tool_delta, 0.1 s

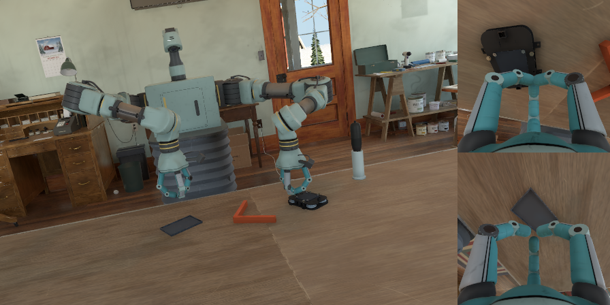R -216 388 1081, 0 100 0, -60 0 -80, 12, tips 0 -14 133, 12 7 133, -12 7 133. L 144 446 1117, 0 100 0, -49 0 -87, 0, tips 0 8 133, 7 -4 133, -7 -4 133. Base. Camera 1247, -4 24 97, 99 15 0

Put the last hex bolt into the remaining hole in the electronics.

R500500500500500500501t500500500i499500500m500500500 L501500508500500500501t500498498i496502497m503502498 B500500500
